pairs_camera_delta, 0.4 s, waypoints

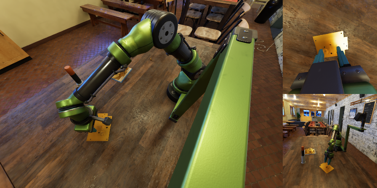R -225 146 450, -14 50 85, -1 -86 51, 44. Camera 534, 0 -55 -83

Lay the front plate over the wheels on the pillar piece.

position x=-7 y=+28 z=+47 rotation rx=+0.0 ry=+0.3 rz=+0.4 grip=-26
